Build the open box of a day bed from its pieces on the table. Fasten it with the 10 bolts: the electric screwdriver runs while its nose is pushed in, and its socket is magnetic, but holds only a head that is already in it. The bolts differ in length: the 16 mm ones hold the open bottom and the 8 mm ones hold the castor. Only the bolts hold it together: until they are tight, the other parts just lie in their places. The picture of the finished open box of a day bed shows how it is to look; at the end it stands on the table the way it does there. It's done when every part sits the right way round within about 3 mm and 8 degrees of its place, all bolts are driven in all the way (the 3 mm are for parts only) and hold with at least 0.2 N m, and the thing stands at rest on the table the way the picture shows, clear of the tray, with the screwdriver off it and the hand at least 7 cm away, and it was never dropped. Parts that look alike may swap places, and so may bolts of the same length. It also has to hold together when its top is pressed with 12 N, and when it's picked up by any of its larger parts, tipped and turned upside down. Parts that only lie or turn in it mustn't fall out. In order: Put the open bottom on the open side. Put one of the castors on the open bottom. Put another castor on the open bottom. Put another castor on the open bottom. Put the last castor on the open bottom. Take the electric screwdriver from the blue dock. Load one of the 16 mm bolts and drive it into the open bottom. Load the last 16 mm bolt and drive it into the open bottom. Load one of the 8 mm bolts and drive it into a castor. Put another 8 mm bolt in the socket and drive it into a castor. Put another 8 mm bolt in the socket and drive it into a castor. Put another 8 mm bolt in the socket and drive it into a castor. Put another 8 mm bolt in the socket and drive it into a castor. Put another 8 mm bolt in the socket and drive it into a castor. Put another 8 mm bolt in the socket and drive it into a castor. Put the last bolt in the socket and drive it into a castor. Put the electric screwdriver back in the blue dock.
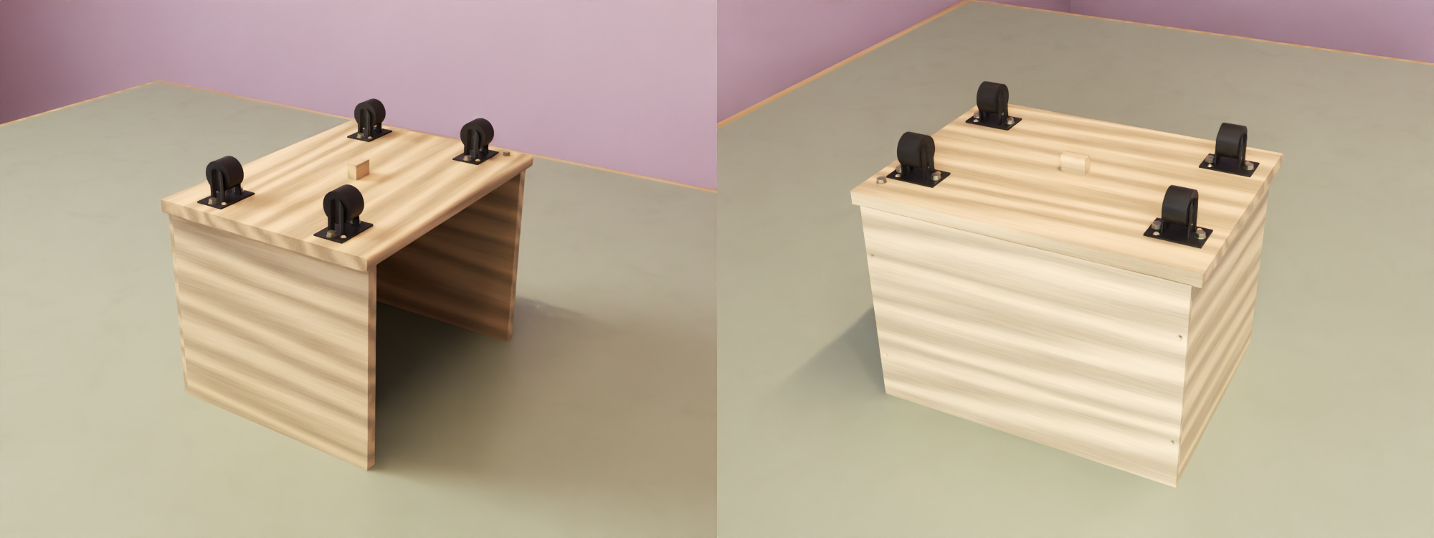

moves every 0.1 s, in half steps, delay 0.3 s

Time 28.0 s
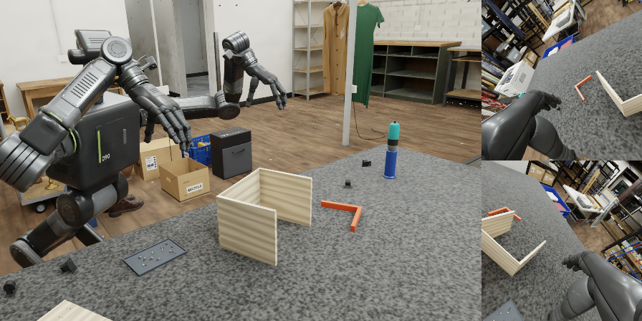C521 R452567458499600505591503459096t515488623i521606624m504606625r487607622l472604602e387563422 L513576562501600499409501542096t515512623i521394624m504394625r487393622l472396602e483580615

R498498500 L498498500
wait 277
B499499497
B498496487
B495492472
B492488457
B490484444
B488481435
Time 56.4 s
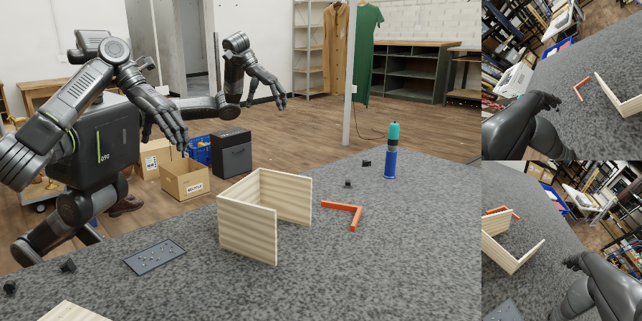C521 R449567456499600505590503457096t515488623i521606624m504606625r487607622l472604602e384563421 L513576558501600499410501544096t515512623i521394624m504394625r487393622l472396602e483580614

B486479427
B485478424
B486478423
B486479426
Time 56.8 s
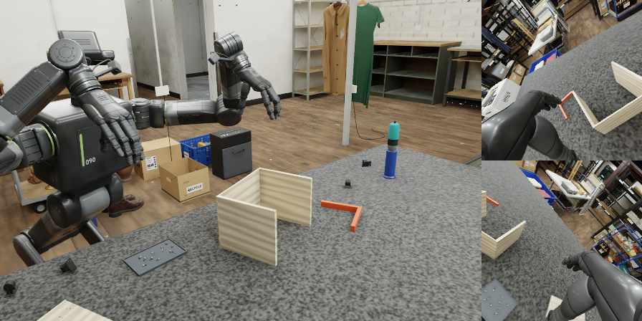C521 R425567439500600505582503442096t515488623i521606624m504606625r487607622l472604602e358563416 L505576529501600499419501558096t515512623i521394624m504394625r487393622l472396602e485580592

B487480431
B489483439
B491486451
B493490464
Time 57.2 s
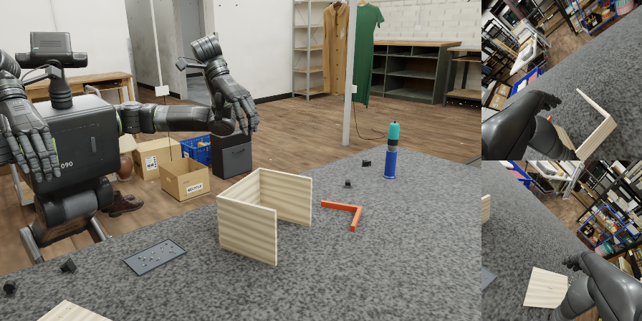C521 R389567424501600505567503426096t515488623i521606624m504606625r487607622l472604602e320563416 L487576495501600499433501574096t515512623i521394624m504394625r487393622l472396602e481580560

B497494481
B499496493
B500490500
B500478501
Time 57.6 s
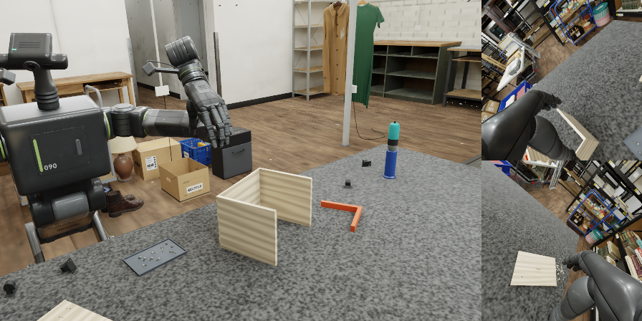C521 R367567419502600505557503418096t515488623i521606624m504606625r487607622l472604602e294563420 L472575476501600499443501582096t515512623i521394624m504394625r487393622l472396602e474580539

B500464501
B500452500
B500444500
B500438500
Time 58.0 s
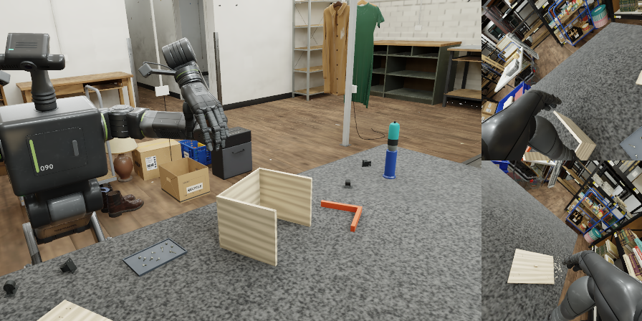C521 R364567416501600504557503418096t515488623i521606624m504606625r487607622l472604602e289563418 L469576473500600499443501582096t515512623i521394624m504394625r487393622l472396602e471580536

B500435501
B500436501
B500440500
B500445500
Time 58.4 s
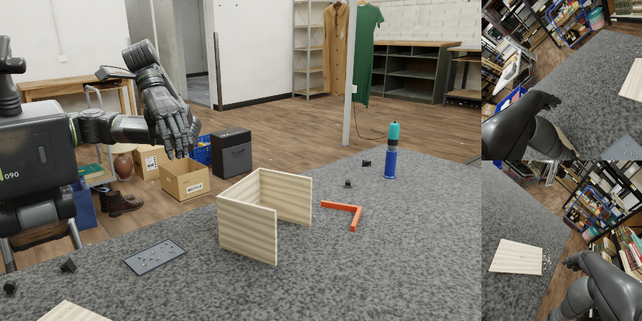C521 R342567402502600505557503418096t515488623i521606624m504606625r487607622l472604602e270563406 L448576459501600499444501583096t515512623i521394624m504394625r487393622l472396602e452580523

B500454500
B500465500
B500477500
B500490500
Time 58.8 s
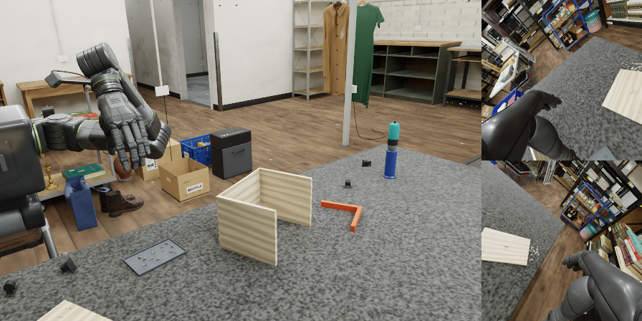C521 R322567388502600505557503418096t515488623i521606624m504606625r487607622l472604602e250563392 L428575445501600499443501582096t515512623i521394624m504394625r487393622l472396602e432580509

hold
hold
hold
hold
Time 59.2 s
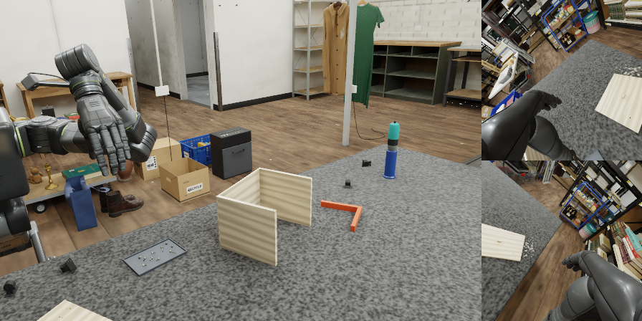C521 R315567383502600505557503418096t515488623i521606624m504606625r487607622l472604602e242563386 L421575441501600499443501582096t515512623i521394624m504394625r487393622l472396602e423581503

hold
hold
hold
hold
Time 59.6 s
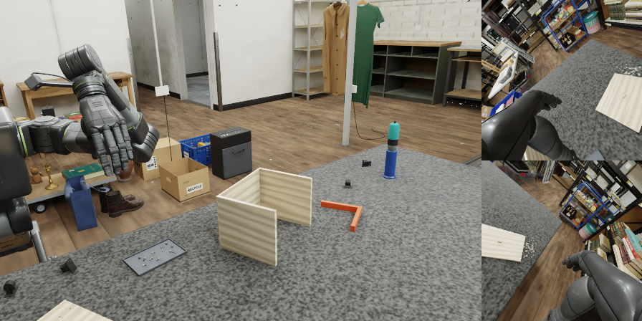C521 R316567384502600505557503418096t515488623i521606624m504606625r487607622l472604602e241563386 L422576441500600499443501582096t515512623i521394624m504394625r487393622l472396602e423580503

hold
hold
hold
hold
Li499500500m500508500r500503501
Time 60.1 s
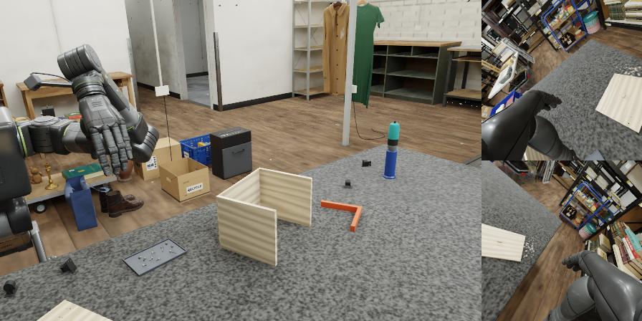C521 R316567384502600505557503418096t515488623i521606624m504606625r487607622l472604602e241563386 L422576441501600499443501582096t515512623i521394624m504394625r487393622l472396602e423580503

Li497500500m500530494r500525500l501510505
Li495500500m501553474r501555484l504540505
Li495500500m502551453r502559458l507562483
Lm502529457r502537446l506551456
Lm501509476r501512463l503524456
Lm500501492l500502474
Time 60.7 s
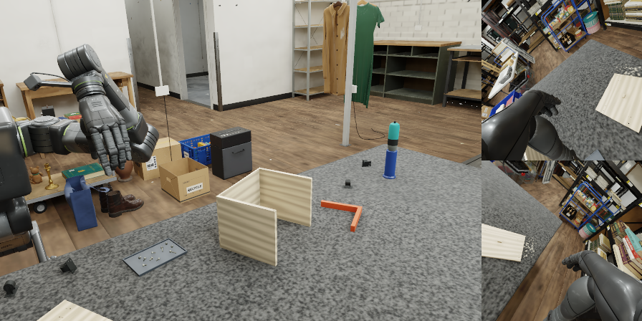C521 R316567384502600505557503418096t515488623i521606624m504606625r487607622l472604602e241563386 L422576441500600499443501582086t515512623i518395624m504427617r488423620l473411609e423580503

Lr501500496l500500494
Lm500500499l501500498
Lr500500499l501500498
Ll500499498
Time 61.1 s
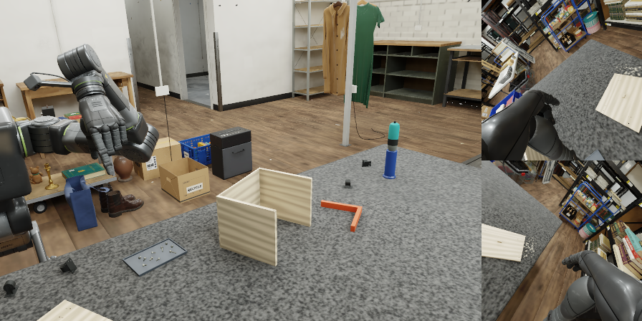C521 R316567384502600505557503418096t515488623i521606624m504606625r487607622l472604602e241563386 L422576441501600499443501582072t515512623i515395624m506456575r490460568l478462563e423580503

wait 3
L498500500t500495502i500511502
L495504497500498498500t500489502i500517500e501498504
L491518486501496496500t500489501i500516496e501494506
L484538473503492493500t500489499i500512489e502490508
L474560457506488490500t500491495i501511484e500488500
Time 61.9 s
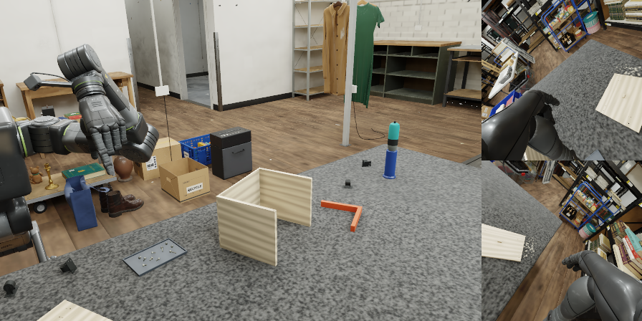C521 R316567384502600505557503418096t515488623i521606624m504606625r487607622l472604602e241563386 L422576441500600499443501582070t515511623i515397624m506456574r490460566l478461560e423580503

L467576444508484488500t500490490i501510488e498482490
L463584437507482486500t500488484i501510494e492476475
L462588433507480486500t500490486i501509498e484484456
L462588433509480486500t501489492i501506500
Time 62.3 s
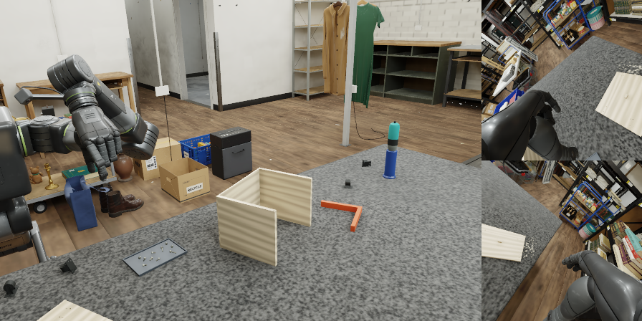C521 R316567384502600504557503418096t515488623i521606624m504606625r487607622l472604602e241563386 L419582436505600501440502580044t515496623i515419614m506456574r490460566l478461560e423579504

L462586433509480486500t501490497i501505500
L462588433509482486500t502488499i501505500
L464588430509482486500t500497499i501506498m500500499r500500499l501500499
L462590431511482487500t501491496i502513493m500500497r500500497l501500497e441524413
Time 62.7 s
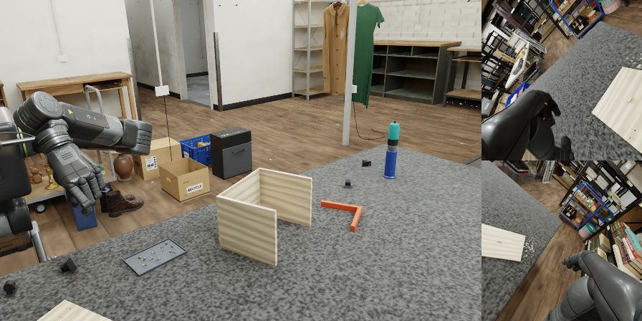C521 R316567384502600504557503418096t515488623i521606624m504606625r487607622l472604602e241563386 L413599424513599508430503571024t516482607i517431608m506456574r490460566l478461560e421576497

L461592429511480487500t502483492i504520488
L462592431511480487500t502481492i503517491m500500497r500500497l501500497
L462592431511480487500t500504502i498489506m500500502r500500502l500500502
L465586436509482488500i497487507r500500502l500500502
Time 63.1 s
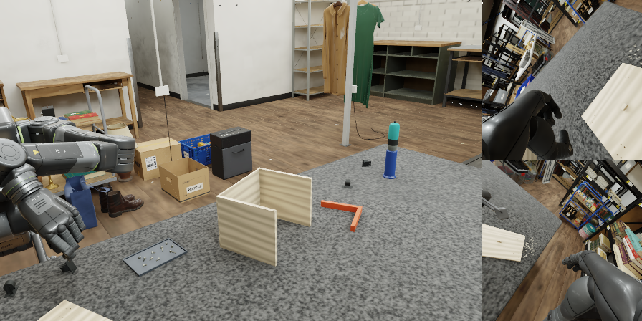C521 R316567384502600505557503418096t515488623i521606624m504606625r487607622l472604602e241563386 L406616411520596518422505562010t517472605i518439605m506456573r490460565l479461559e411582480

L469580444510484490500t499509504i497487506
L476572458506488492500m500500502r500500501l500500501
L484560475505494495500
L493544489502496498500t500501501
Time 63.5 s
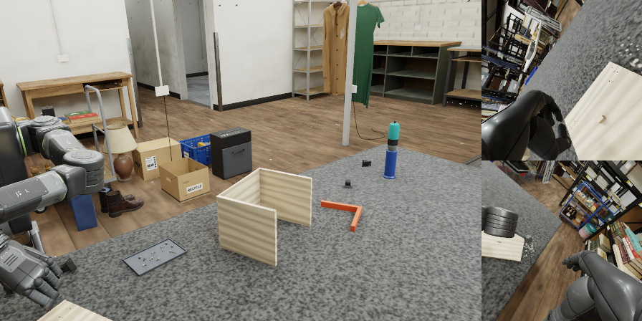C521 R316567383502600505557503418096t515488623i521606624m504606625r487607622l472604602e241563386 L398633398525593529415506552004t518467604i519440606m506456573r490460565l479461559e395588464

L500530498
L503516503
hold
hold
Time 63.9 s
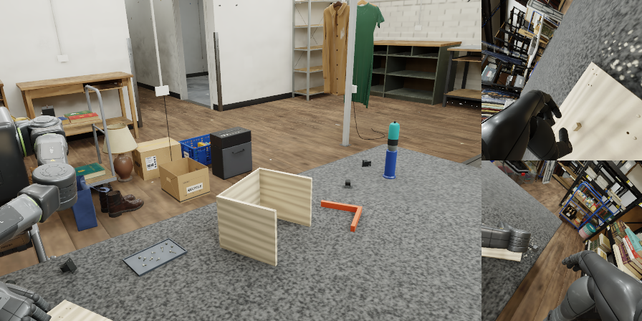C521 R316567384502600505557503418096t515488623i521606624m504606625r487607622l472604602e242563386 L394645392526590535412508547010t517471606i518435607m506457574r490460566l478461560e382593456

hold
hold
hold
hold
hold
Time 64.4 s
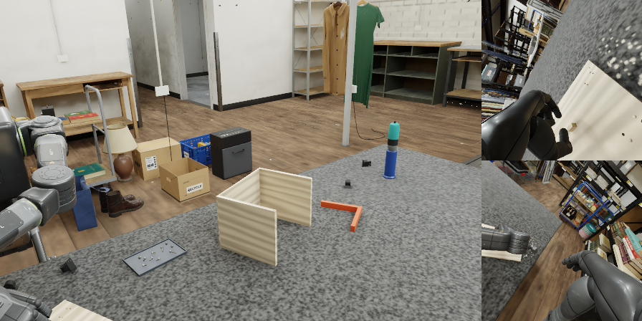C521 R316567384502600505557503418096t515488623i521606624m504606625r487607622l472604602e241563386 L394647392526590534412508547010t517471606i518435607m506457574r490460566l478461560e381594456

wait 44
L499500504
L499508504500502500500
L499516506
L501520506500502500500e503506503
L501520506
L501518504498502500500
L499516504
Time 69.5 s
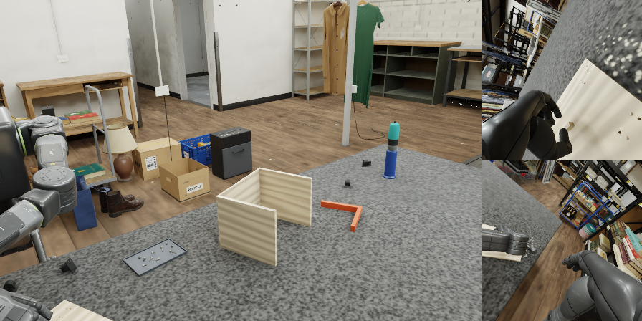C521 R316567384502600505557503418096t515488623i521606624m504606625r487607622l472604602e241563386 L394649392527590534412508547010t517471606i518435607m506457574r490460566l478461560e382595457

L499512504
L501508504
hold
hold
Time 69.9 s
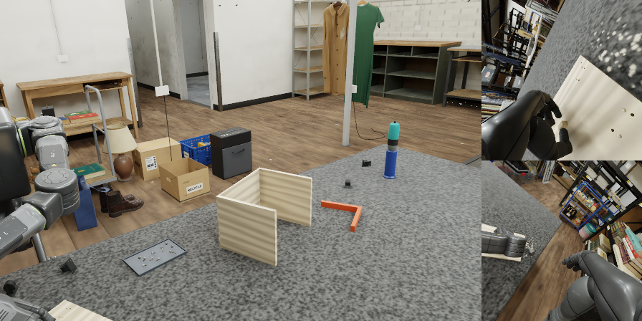C521 R316567384502600505557503418096t515488623i521606624m504606625r487607622l472604602e242563386 L394653393527590533413508548010t517471606i518435607m506457574r490460566l478461560e382596457

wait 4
L501500504
hold
Lt500497499i500502499m500500499l500500499
L501502504t501494498i501505498m500500497r500500497l501500497
Lt501492497i501507497
Li501506498m500500497r500500497l501499497
Lt501496499m500500497r500500497l501499497
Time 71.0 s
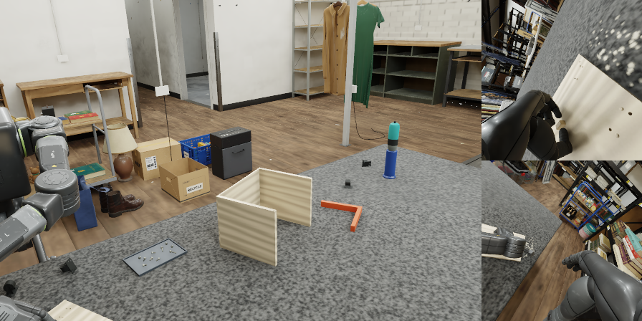C521 R316567384502600505557503418096t515488623i521606624m504606625r487607622l472604602e242563386 L394654393527590533413508548010t517470606i518435607m506457574r490460566l478461559e382597458

Lt500499501i500501501m500500497r500500497
Lt500498500i500502500m500500497r500500497l500500498
Lm500500497r500499497l500500498
L500500502t501495499i501504499m500500497l500500498
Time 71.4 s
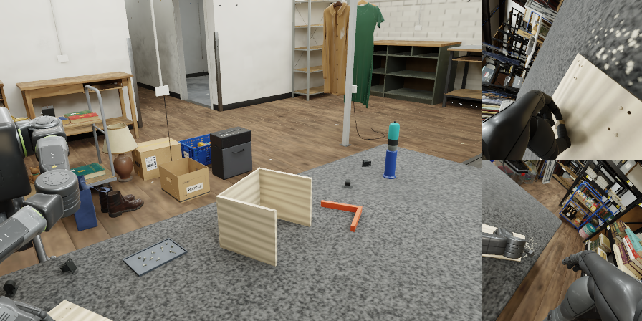C521 R316567384502600505557503418096t515488623i521606624m504606625r487607622l472604602e242563386 L394655393527590533413508548000t518464603i519442605m506457570r490460562l479460556e382597458

Lt501494498i501504499m500500497r500499498l500499498
Lr500499498
L502502502t501494498i501505498m500499498
Lr500499499l500499499
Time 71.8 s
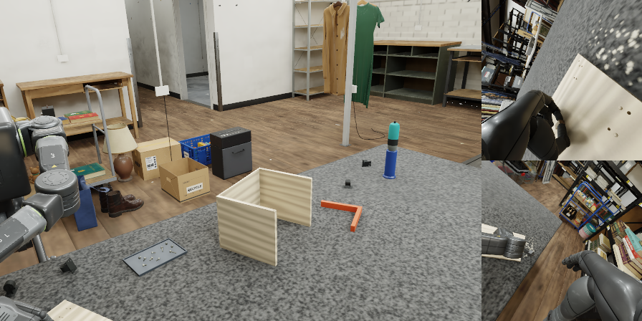C521 R316567384502600505557503418096t515488623i521606624m504606625r487607622l472604602e242563386 L394655393527590533413508548000t518463604i519443606m506457566r490460558l479460553e382597458

Li500505498m500499499r499499499
Lt501493498m500499499r499498499
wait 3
L503502503e475564508
hold
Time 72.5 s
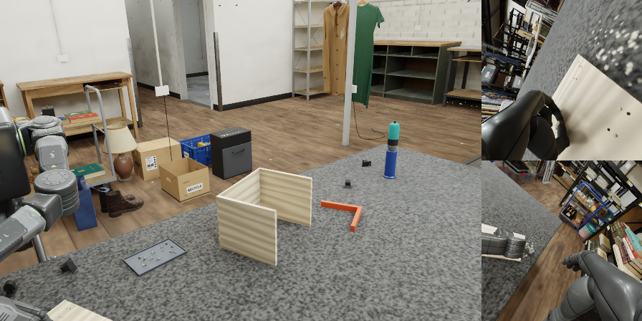C521 R316567384502600505557503418096t515488623i521606624m504606625r487607622l472604602e242563386 L394655393527590533413508548000t517463605i519444606m506455563r490457556l478458551e382597457

Lt502493497i501506497
hold
hold
hold
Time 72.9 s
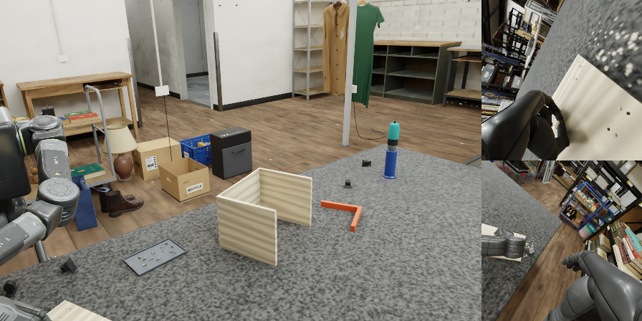C521 R316567384502600505557503418096t515488623i521606624m504606625r487607622l472604602e242563386 L394655392526591533413508548000t517462605i519443607m506455563r489457556l478458551e380604459

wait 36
L501496506
L501486506
L501468504e509476496
L496448501500502500500t501493497e513458493
L488440501500504498500e515452493
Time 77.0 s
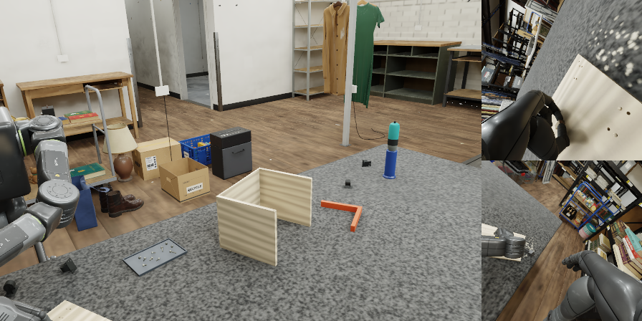C521 R316567384502600505557503418096t515488623i521606624m504606625r487607622l472604602e242563386 L394655393527590533413508548000t518462605i519443607m506455563r489457556l478458551e379605459

L480450502500508500500e513460495
L478462503500512500500
L480470502500516500500t500492496i501507497e519476504
L479474505500520500500
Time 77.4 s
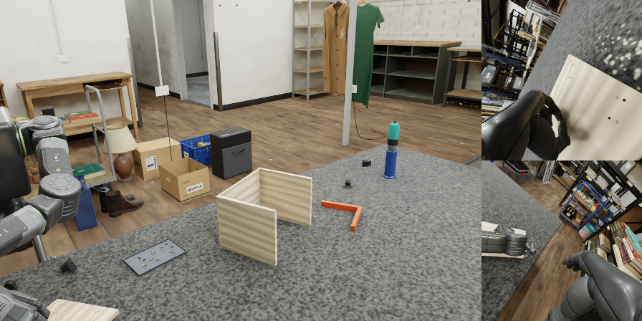C521 R316567384502600505557503418096t515488623i521606624m504606625r487607622l472604602e241563386 L394647393527590533413508549000t519462606i519443607m506455563r489457556l478458551e382599458

L478476503500524502500
L478474503500530502500
L478474503500534500500
L479474505500538500500e532488522
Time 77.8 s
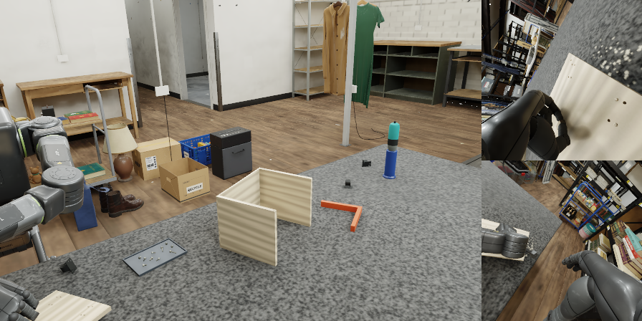C521 R316567384502600505557503418096t515488623i521606624m504606625r487607622l472604602e242563386 L391642393531590530419509558000t519462606i519443608m506455563r489457556l478458551e386595459

L479476505500542500500
L479474505500544502500
L479476507500544502500
L479474505498544502500
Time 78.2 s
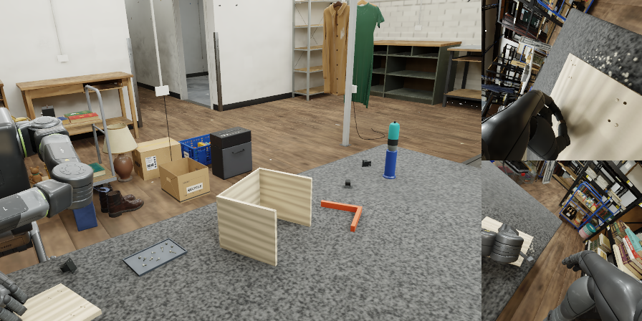C521 R316567384502600505557503418096t515488623i521606624m504606625r487607622l472604602e242563386 L388638393537590523433508574000t519462606i518443608m506455563r489457556l478458551e391594462

L479474507498544500500
L477474507500546500500
L479474507500546500500
L479476505500544500500
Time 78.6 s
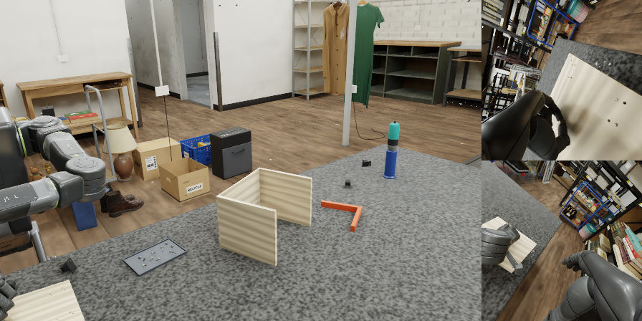C521 R316567384502600505557503418096t515488623i521606624m504606625r487607622l472604602e241563386 L387633392541590511457508590000t519462606i518443608m506455563r489457556l478458551e398592467

L479476505500544502500
L479476505500544502500
L481476506500544502500i502507496
L481476506500546500500
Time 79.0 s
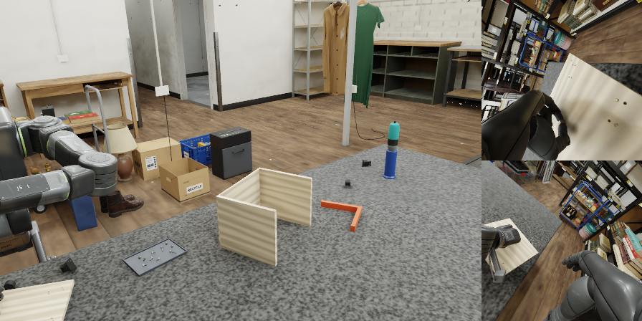C521 R316567384502600505557503418096t515488623i521606624m504606625r487607622l472604602e241563386 L385629391543590498486508599000t519462606i518443608m506455563r489457556l478458551e404591472

L481476506500546500500
L481474506500544500500
L482472504498544502500
L482474504498544502500
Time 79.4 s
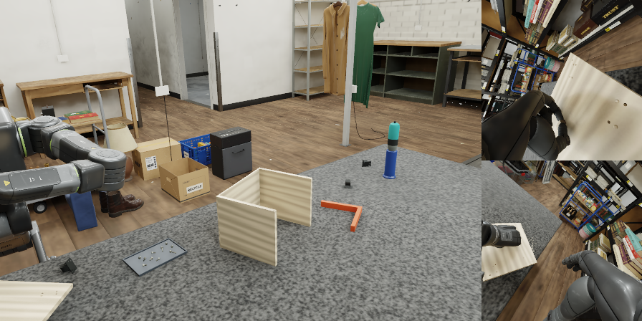C521 R316567384502600505557503418096t515488623i521606624m504606625r487607622l472604602e241563386 L382625390540590486516508598000t519462606i519443608m506455563r489457556l478458551e408590477

L482476504500546500500
L483474506500544500500
L484474504500544500500
L482474504500544502500
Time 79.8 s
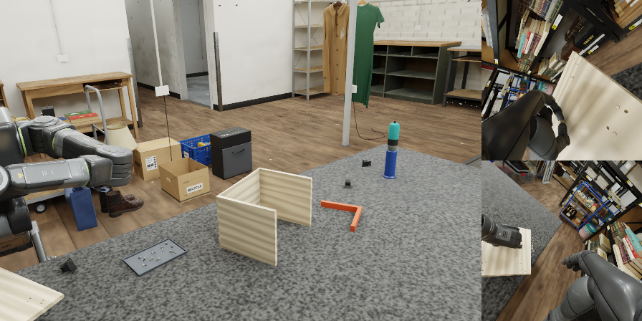C521 R316567384502600505557503418096t515488623i521606624m504606625r487607622l472604602e241563386 L379621388534591474544509589000t518462606i520443608m506455563r489457556l478458551e411589481

L483476506500546500500
L483474506500546500500
L480474504500546500500
L480476504500544500500
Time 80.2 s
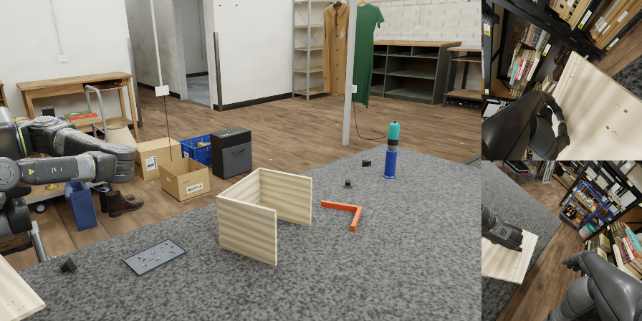C521 R316567384502600505557503418096t515488623i521606624m504606625r487607622l472604602e241563386 L376617385525591466568509572000t518462606i520443608m506455563r489457556l478458551e412588482

L480476504500546500500
L482476504500546500500e485494479
L482474504500546500500
L482474504500544500500
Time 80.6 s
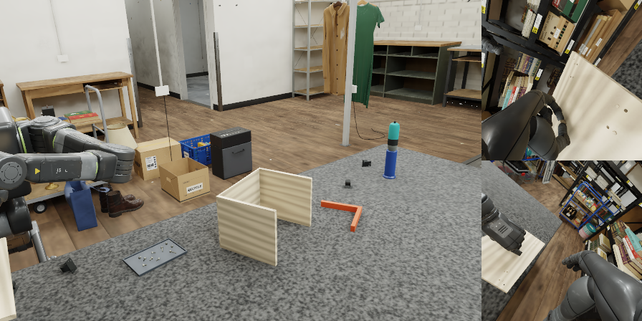C521 R316567384502600505557503418096t515488623i521606624m504606625r487607622l472604602e241563386 L372612383513590460587509549000t518462606i520443608m506455563r489457556l478458551e411587481

L480474502500544500500
L482474500500544500500
L482474500500546500500e465480463
L482476502500546500500
